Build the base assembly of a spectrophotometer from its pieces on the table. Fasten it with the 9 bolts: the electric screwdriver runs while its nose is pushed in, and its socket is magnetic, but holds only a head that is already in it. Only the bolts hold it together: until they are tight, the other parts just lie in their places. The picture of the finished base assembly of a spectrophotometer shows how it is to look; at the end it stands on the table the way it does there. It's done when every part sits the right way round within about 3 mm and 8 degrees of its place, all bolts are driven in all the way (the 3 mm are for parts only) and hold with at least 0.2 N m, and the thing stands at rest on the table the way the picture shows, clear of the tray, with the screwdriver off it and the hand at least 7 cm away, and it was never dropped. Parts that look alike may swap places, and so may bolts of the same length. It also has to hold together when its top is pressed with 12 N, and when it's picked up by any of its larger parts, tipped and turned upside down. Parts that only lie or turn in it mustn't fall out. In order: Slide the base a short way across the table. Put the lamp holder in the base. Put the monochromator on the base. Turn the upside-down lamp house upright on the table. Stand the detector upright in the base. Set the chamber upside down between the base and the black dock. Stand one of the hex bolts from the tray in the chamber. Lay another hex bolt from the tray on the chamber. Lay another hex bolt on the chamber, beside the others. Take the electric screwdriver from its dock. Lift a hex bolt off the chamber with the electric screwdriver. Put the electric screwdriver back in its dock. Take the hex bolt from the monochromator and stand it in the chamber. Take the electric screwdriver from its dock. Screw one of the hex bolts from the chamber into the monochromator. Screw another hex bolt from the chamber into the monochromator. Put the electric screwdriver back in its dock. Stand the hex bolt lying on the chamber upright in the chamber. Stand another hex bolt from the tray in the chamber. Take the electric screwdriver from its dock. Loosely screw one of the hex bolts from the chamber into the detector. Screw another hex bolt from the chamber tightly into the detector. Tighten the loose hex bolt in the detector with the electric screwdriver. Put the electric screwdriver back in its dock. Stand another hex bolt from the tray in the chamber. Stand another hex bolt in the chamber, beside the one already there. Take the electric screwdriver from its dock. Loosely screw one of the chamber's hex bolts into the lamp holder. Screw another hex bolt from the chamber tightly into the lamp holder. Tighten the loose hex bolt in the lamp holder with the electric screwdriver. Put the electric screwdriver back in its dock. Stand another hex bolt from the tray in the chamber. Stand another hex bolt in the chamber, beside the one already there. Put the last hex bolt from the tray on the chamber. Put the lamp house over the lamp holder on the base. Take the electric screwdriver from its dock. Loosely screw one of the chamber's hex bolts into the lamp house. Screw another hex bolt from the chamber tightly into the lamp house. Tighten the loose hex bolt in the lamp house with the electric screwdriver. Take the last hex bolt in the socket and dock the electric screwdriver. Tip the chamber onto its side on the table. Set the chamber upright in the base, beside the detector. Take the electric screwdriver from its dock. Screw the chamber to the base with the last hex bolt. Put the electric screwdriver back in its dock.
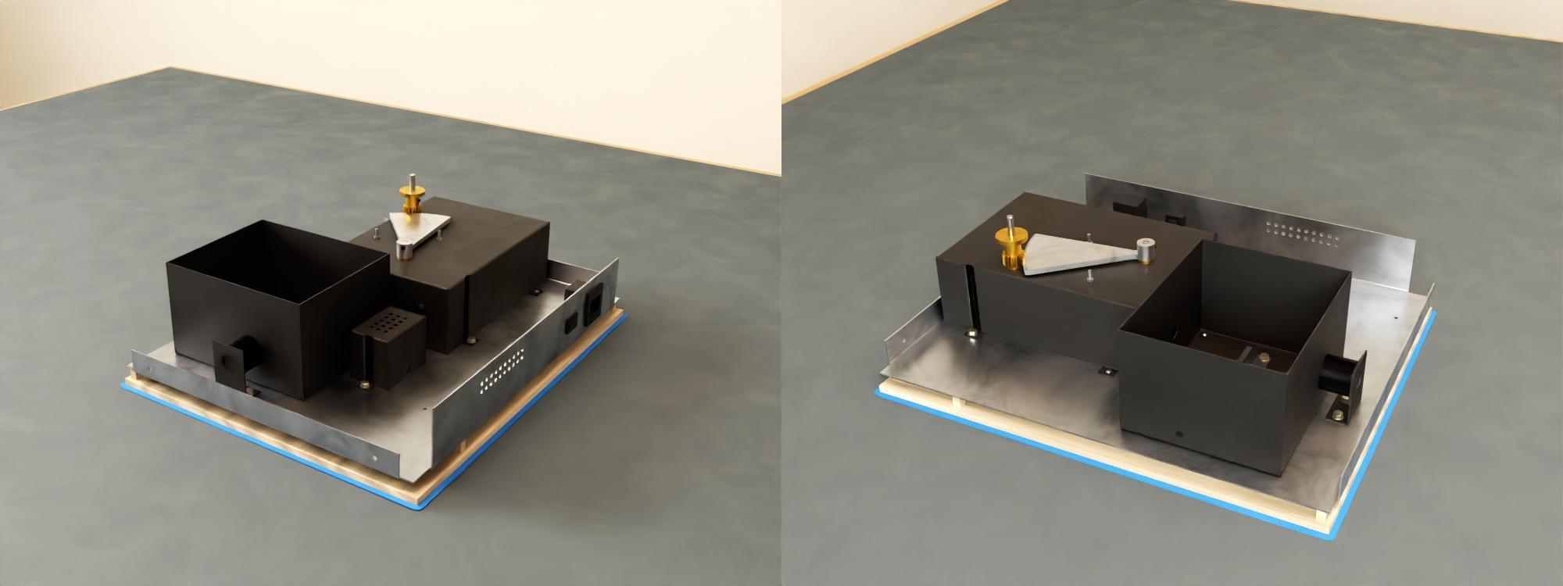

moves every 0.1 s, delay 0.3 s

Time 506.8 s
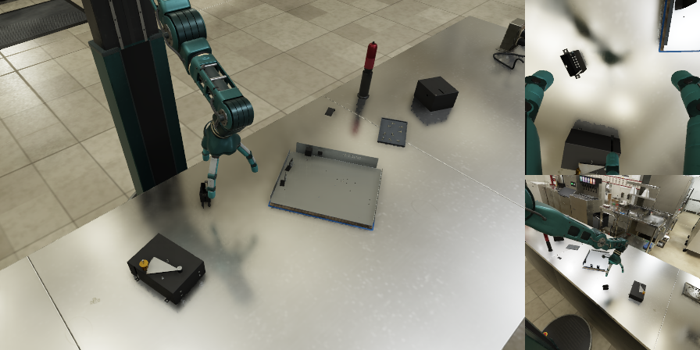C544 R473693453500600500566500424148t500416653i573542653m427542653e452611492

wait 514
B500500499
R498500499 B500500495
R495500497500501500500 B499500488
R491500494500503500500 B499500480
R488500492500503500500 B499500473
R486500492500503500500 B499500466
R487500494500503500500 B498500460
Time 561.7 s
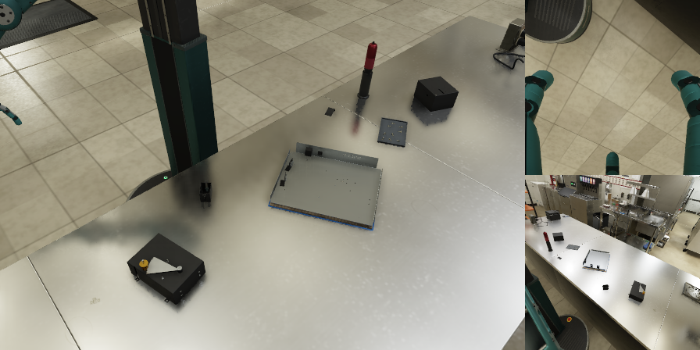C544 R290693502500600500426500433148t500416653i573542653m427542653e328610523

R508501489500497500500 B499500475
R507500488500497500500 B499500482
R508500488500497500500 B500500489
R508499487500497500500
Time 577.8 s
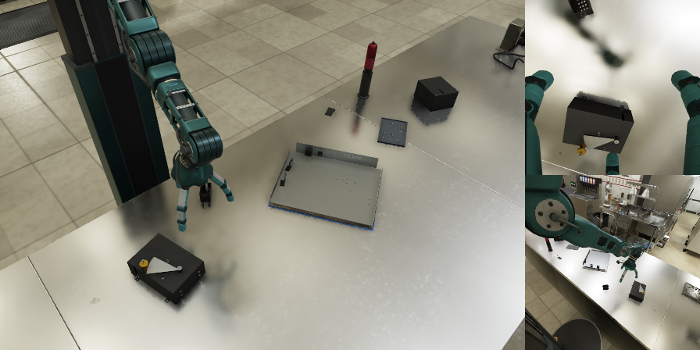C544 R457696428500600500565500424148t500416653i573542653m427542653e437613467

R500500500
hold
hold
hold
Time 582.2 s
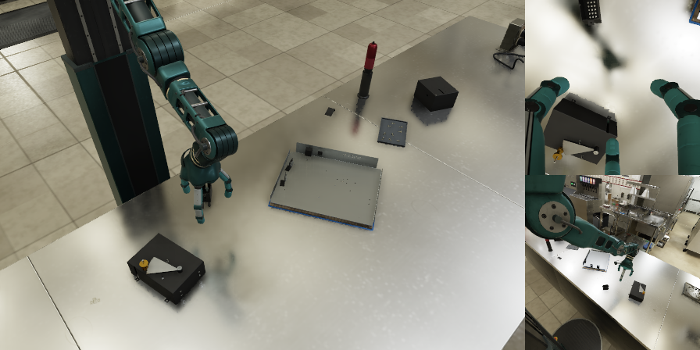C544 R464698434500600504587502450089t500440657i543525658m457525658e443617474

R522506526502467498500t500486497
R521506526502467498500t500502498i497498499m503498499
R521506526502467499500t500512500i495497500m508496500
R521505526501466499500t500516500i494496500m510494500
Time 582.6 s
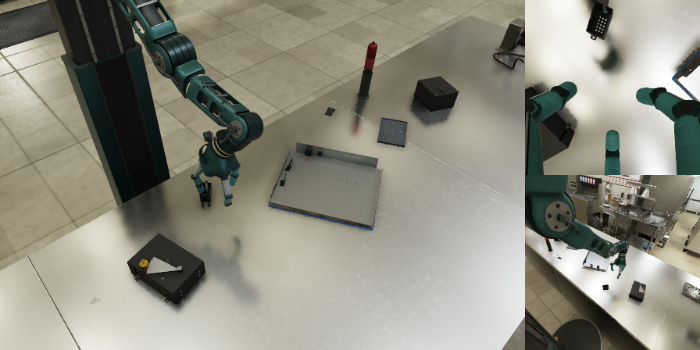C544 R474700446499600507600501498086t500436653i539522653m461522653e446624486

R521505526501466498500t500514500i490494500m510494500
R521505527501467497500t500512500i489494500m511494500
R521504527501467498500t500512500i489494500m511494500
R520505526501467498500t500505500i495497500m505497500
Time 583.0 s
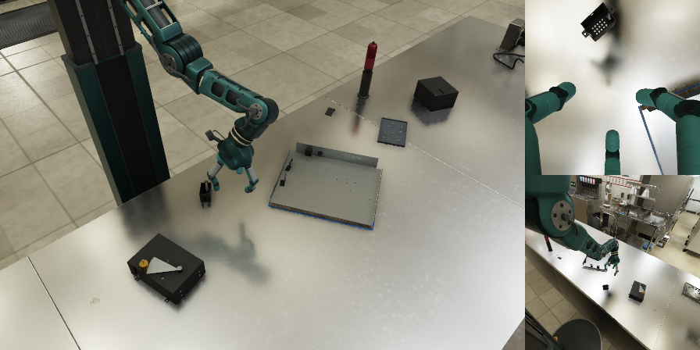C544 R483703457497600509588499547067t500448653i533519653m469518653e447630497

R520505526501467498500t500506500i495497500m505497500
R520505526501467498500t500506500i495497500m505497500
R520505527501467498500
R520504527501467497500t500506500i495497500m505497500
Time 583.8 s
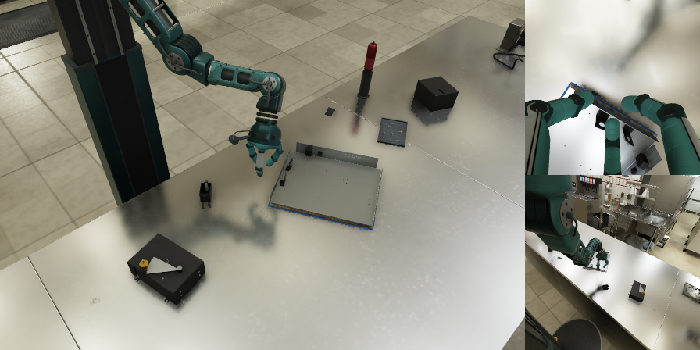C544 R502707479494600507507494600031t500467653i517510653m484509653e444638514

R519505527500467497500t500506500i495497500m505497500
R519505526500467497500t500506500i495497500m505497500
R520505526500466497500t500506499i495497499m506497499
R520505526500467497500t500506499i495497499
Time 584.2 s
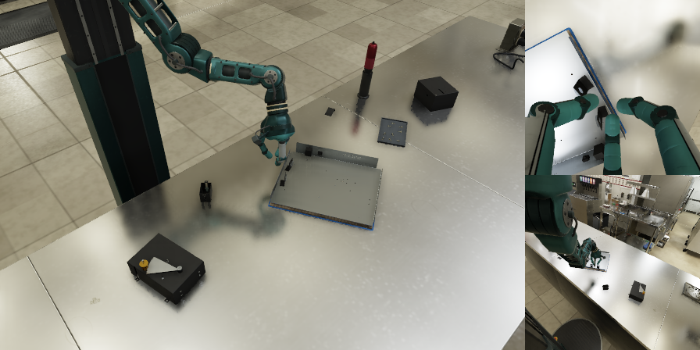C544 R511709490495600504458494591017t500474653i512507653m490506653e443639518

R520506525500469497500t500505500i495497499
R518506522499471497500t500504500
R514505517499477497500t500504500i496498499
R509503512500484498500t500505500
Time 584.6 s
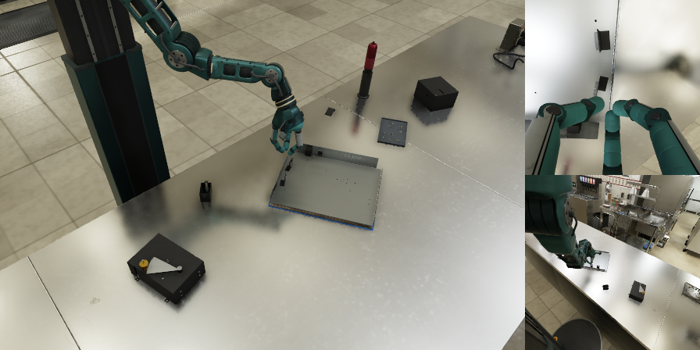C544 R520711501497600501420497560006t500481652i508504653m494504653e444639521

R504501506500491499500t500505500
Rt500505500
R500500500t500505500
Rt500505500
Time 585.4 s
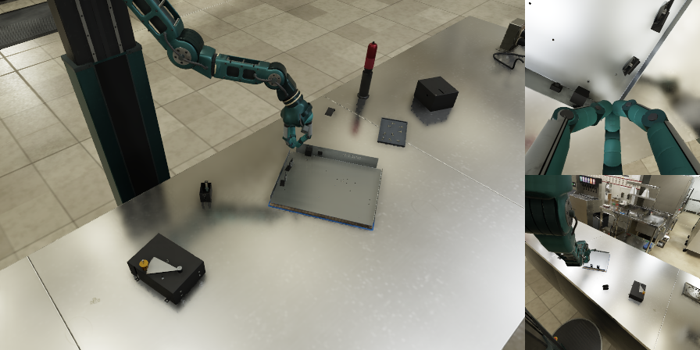C544 R526713508500600499405500532000t500491653i507504654m493504654e446638522

Rt500527481i465480467m534480468
Rt500526482i466480468
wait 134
R500502500
R500509500501499500500
R500517500
R501524500500499500500
R501525500
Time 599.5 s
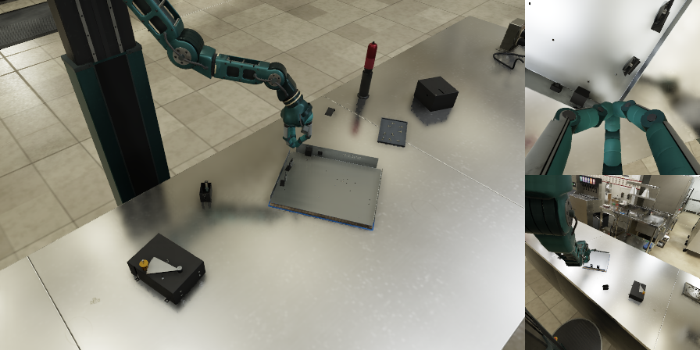C544 R526714508500600500405500531000t500494652i505503653m495503653e446637521

R500519500500499499500
R500512500
R500505499
hold
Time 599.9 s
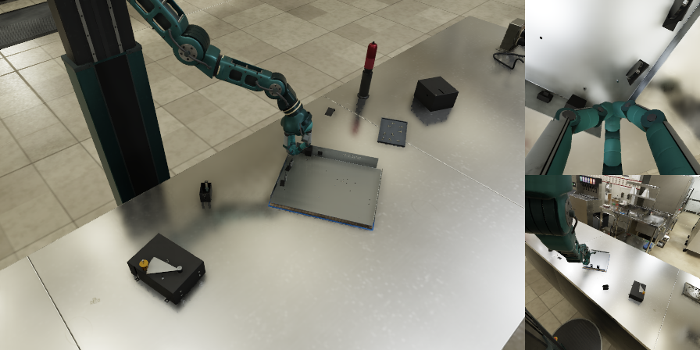C544 R526723508500600500405500530000t500494652i505503653m495503653e452633521

R499500500
hold
hold
hold
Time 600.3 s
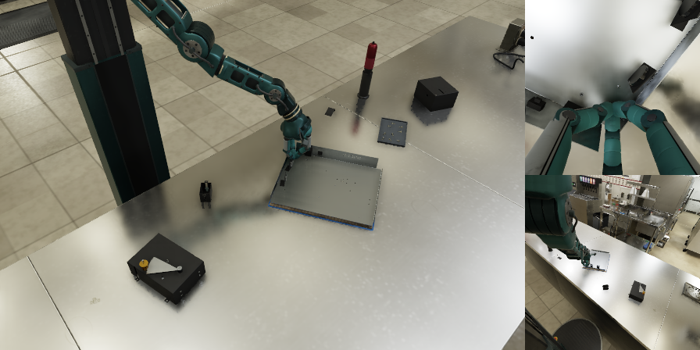C544 R526725508500600500404500530000t500494652i505503653m495503653e454632520

R499500502
R497500503
R496500503
R497500503
R497500504
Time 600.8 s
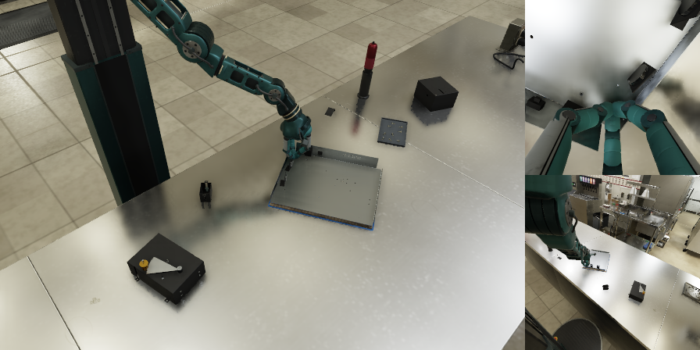C544 R526725508500600500404500530000t500494652i505503653m495503653e452633521

R496501504
R495502504
R494502505m533481469
R493502506
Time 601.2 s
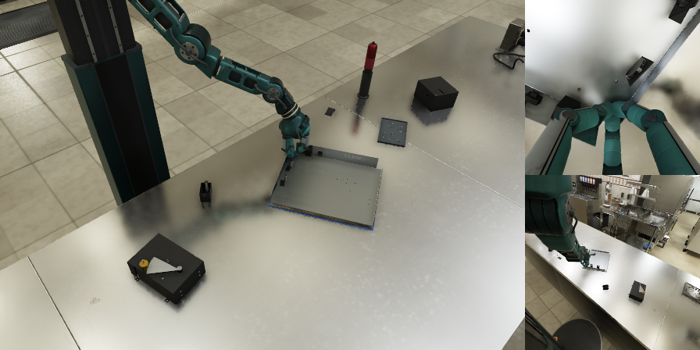C544 R525725510501600500404501530000t500494652i505503653m495503653e450635522

R491503506
R490504506
R489505506
R488505507
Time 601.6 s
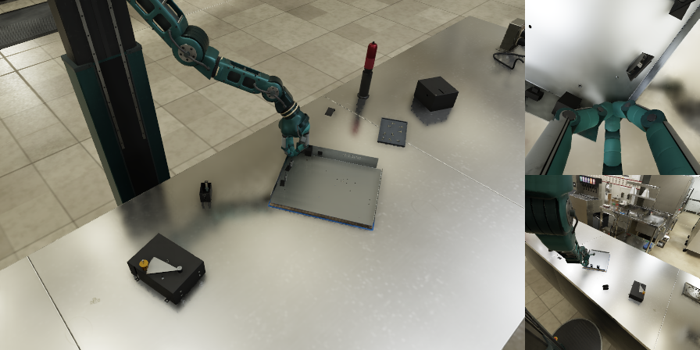C544 R525724511502600500404502529000t500494652i505503653m495503653e449636522

R487506507
R486506508
R485507508
R484508508
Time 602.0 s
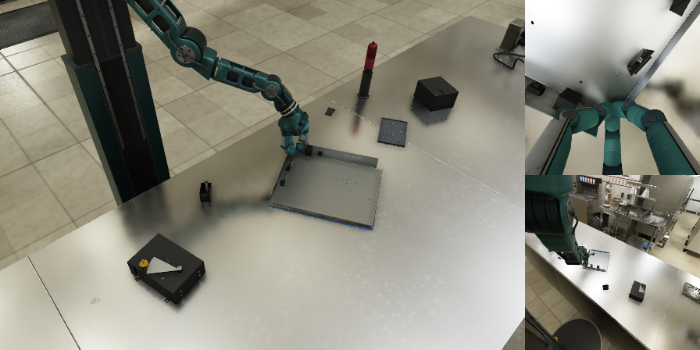C544 R525724512502600500404502529000t500494652i505503653m495503653e447637523

R482509509
R481509509
R480510510
R479510511
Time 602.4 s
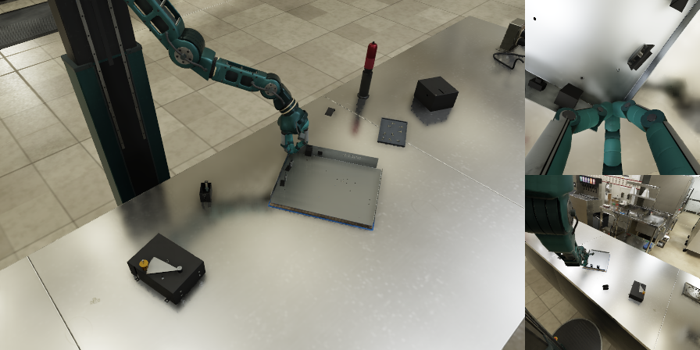C544 R525723513503600499404503529000t500494652i505503653m495503653e445638524

R477510512
R476510513
R477510512
R479510510i467481469
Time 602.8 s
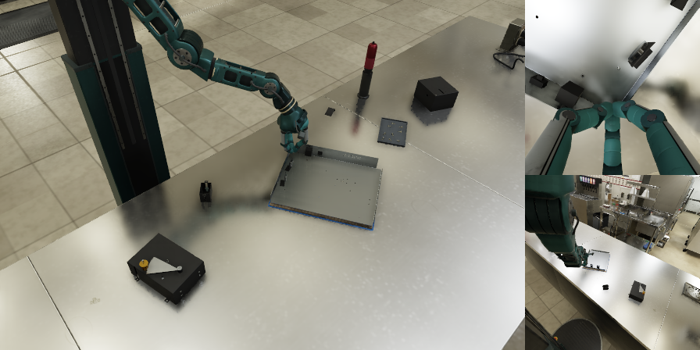C544 R524723513504600499404505529000t500494652i505503653m495503653e443639524

R480510509
R480510509
R479510510
R478510512
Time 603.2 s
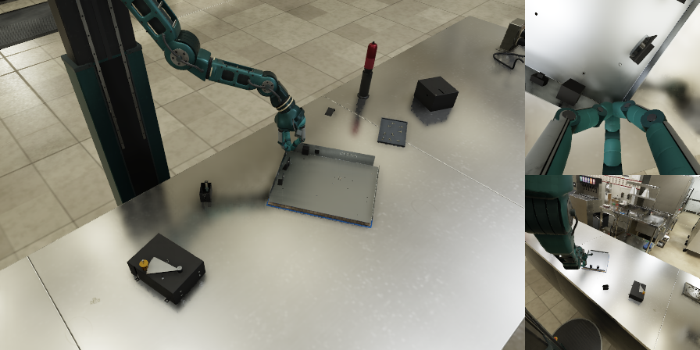C544 R522723516504600499404504529000t500494652i505503653m495503653e442640525

R477510513
R476510513
R476509512
R476509512
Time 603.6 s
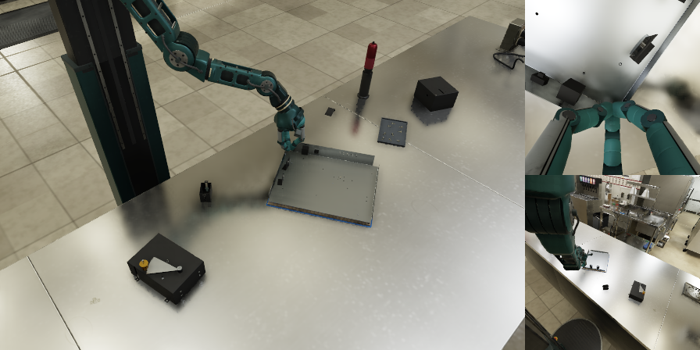C544 R522723516504600499404505528000t500494652i505503653m495503653e440641526

R477509511
R478509511
R479509511
R480509510
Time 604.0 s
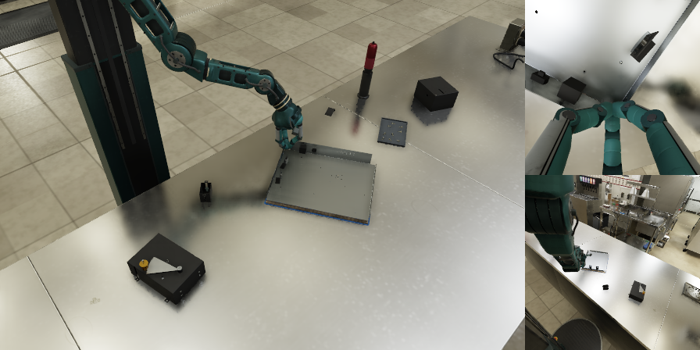C544 R520723518504600499404504528000t500494652i505503652m495503653e438642526

R481510510
R482510510
R481510510
R481509511
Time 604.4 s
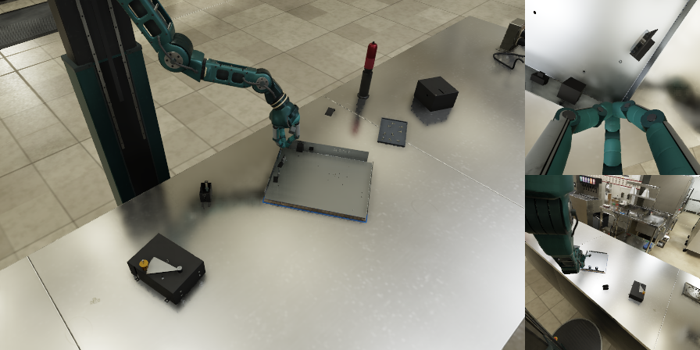C544 R518723520504600499404504529000t500494652i505503652m495503653e436643527

R481509511
R482509511
R481509511
R482509511
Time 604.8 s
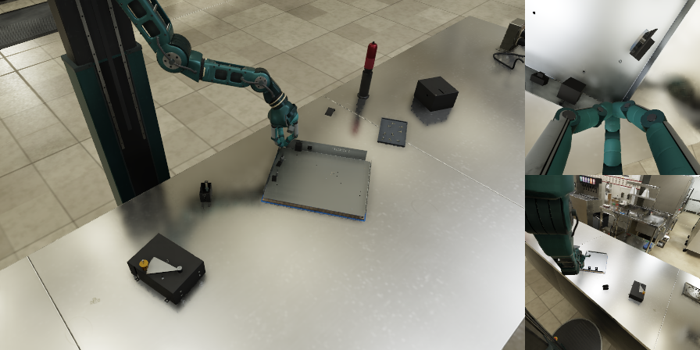C544 R517723521504600499404504529000t500494652i505503652m495503653e435644527

R482509512
R482509512
R482509512
R482509512
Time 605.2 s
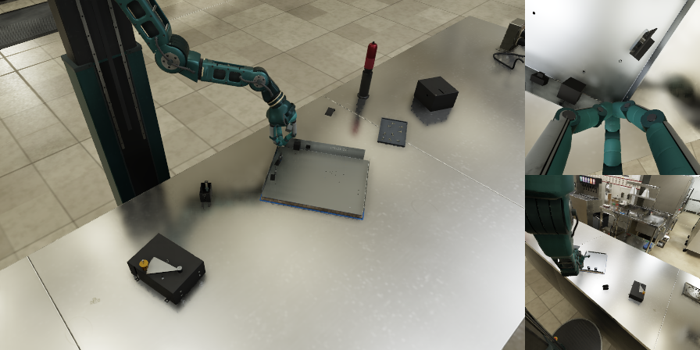C544 R515723523503600499404504529000t500494652i505503652m495503653e433644528

R482509511
R482509511
R482509512
R482509512
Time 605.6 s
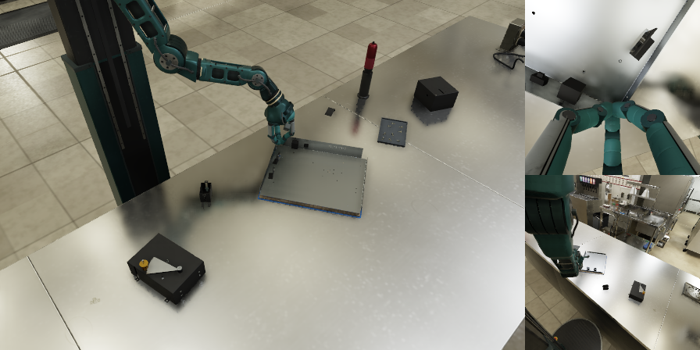C544 R514723524503600499404504529000t500494652i505503652m495503653e432645528

R482509512
R482509511
R483509511
R483509511
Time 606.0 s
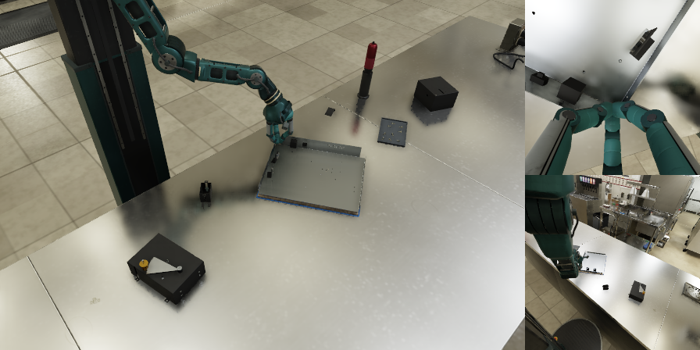C544 R513723526503600499404503529000t500494652i505503652m495503653e430645529

R482509512
R482509512
R483509511
R483509511
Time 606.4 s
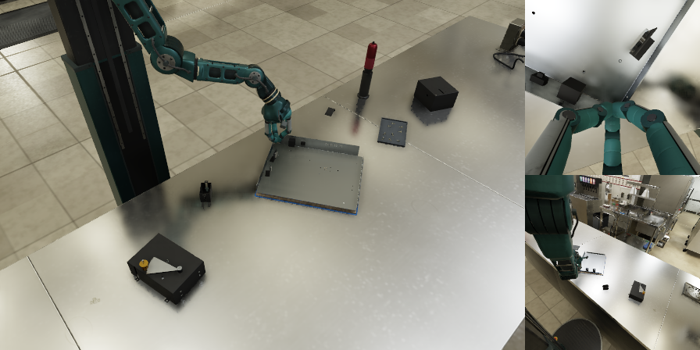C544 R511723527503600499404503529000t500494652i505503652m495503653e429646529

R483509511
R483509511
R483509511
R483509511
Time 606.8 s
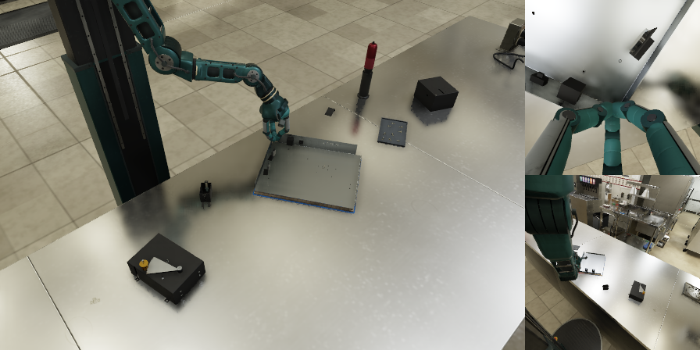C544 R510723529503600499404504529000t500494652i504503652m495503653e428646530

R483509511
R482509511
R482509511
R483509510
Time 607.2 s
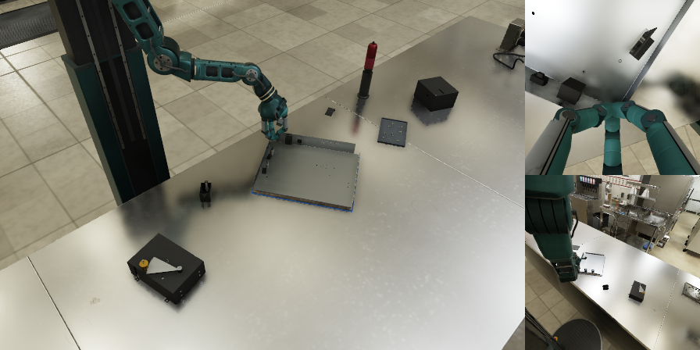C544 R509723530503600499404504529000t500494652i504503652m495503653e427647530

R483509510
R482509511
R482509512
R482509512
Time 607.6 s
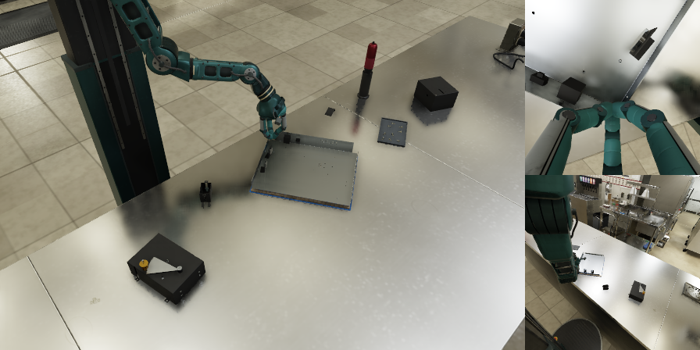C544 R508723532503600499404504529000t500494652i505503652m495503653e425647530

R482509511
R484509509
hold
R486509507
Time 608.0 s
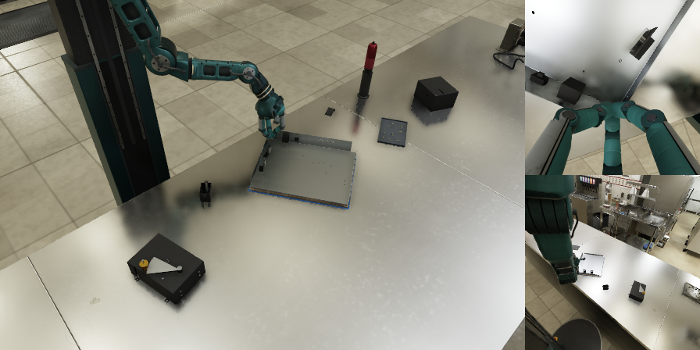C544 R506723533503600499404503529000t500494652i504503652m495503653e424647531

hold
hold
hold
R491509503
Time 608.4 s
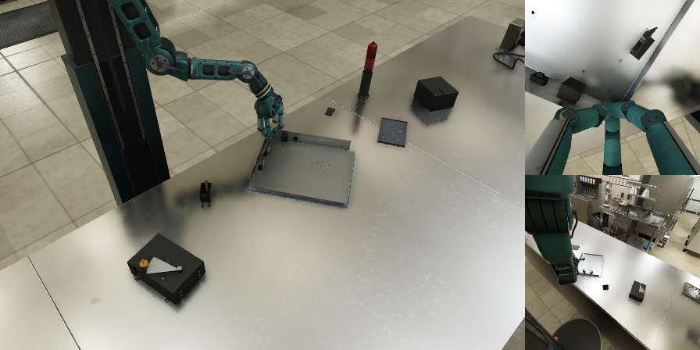C544 R506723534503600500404503529000t500494652i504503652m495503653e424647531

R495509497
R500507492
R504503489i467481470
R504495490
R503485495
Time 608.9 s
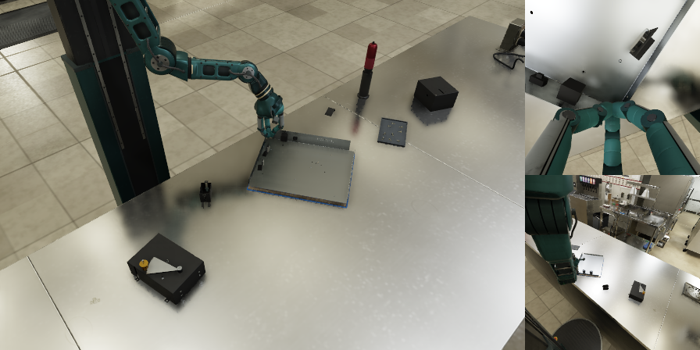C544 R506724533502600500404502529000t500494652i505503652m495503653e426647530

R500480498
R499480500
R500481501
R500481501500500501500
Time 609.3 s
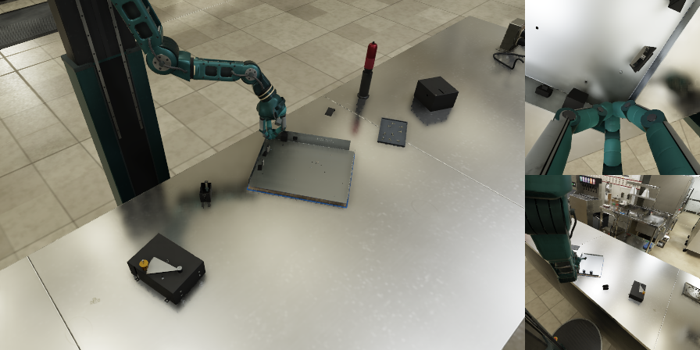C544 R507720530500600500404500530000t500494652i505503653m495503653e426647530

R500482500
R500484500
R500489500
hold
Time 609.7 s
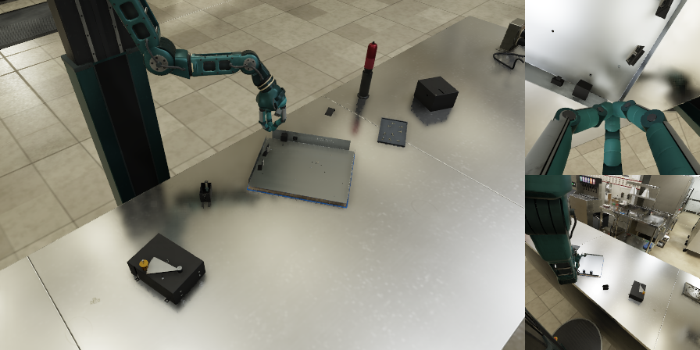C544 R507712530500600500404500530000t500494652i505503653m495503653e424647529

hold
hold
hold
hold
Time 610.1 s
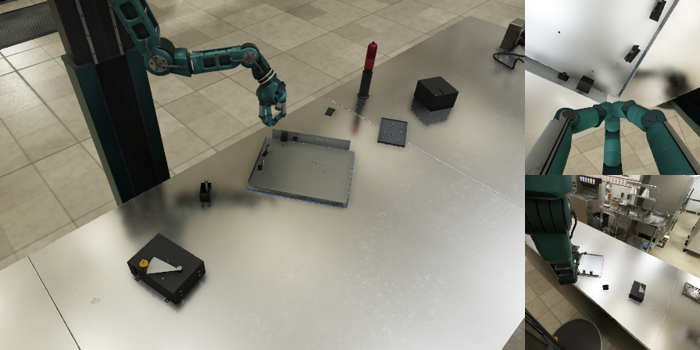C544 R507708530500600500404500530000t500494652i505503653m495503653e424647529

hold
hold
hold
hold
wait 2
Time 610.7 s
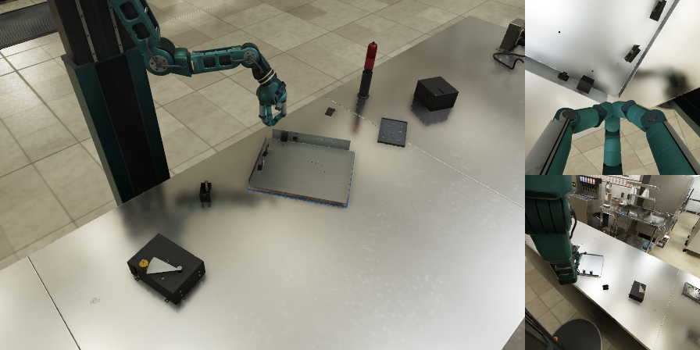C544 R507708530500600500404500530000t500494652i505503653m495503653e424647529

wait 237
Rt500524485i468481471m533481471
Rt500514492i481489486m518490487
Rt500485505i505503501m495503501
Rt500451507i536521507m464521507
Rt500433504i561535502m440535502
Rt500445499i553531501m446531501
Rt500467494i534520495m466519495
Rt500483494i519511493m481511493
Rt500490496
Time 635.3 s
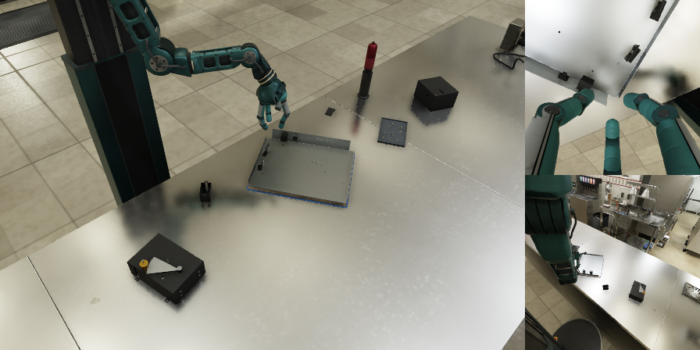C544 R507708530500600500404500530092t500440659i545526660m455526660e424647529

Rt500494498i507504497m493504497
hold
hold
Rt500501500
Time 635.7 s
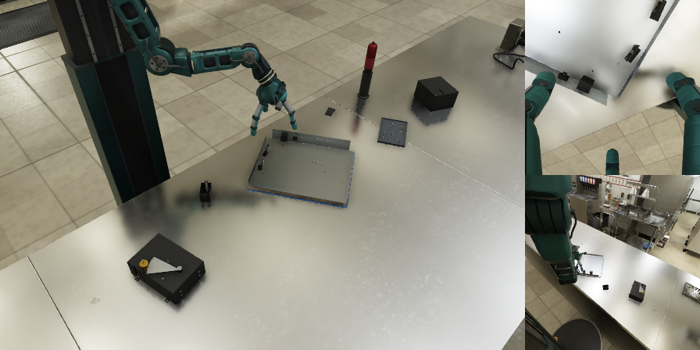C544 R507708530500600500404500530148t500416653i571541653m429541653e424647529

Rt500502500
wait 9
R500499500
Re500504500
hold
Re500509500
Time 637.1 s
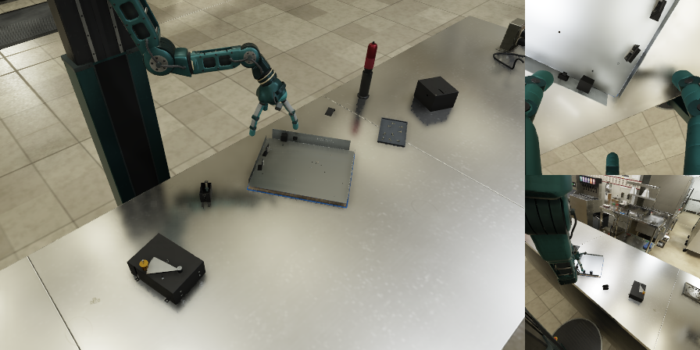C544 R507708530500600500404500530148t500416652i573542652m427542652e424647529

Re500512500
Re500513500
Re501513500
Re502514500
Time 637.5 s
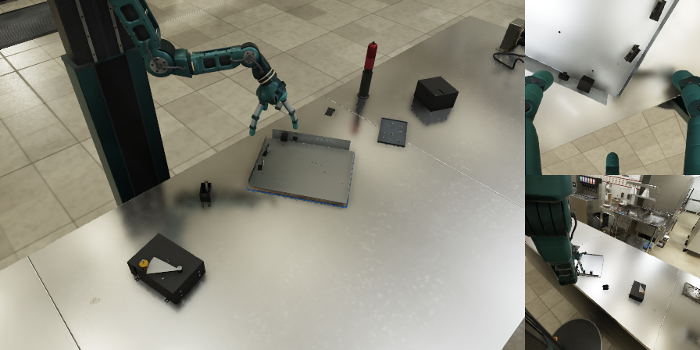C544 R507708530500600500404500530148t500416652i573542652m427542652e424651529

R501499500e502516500
Re503516500
Re503518500
Re503519500
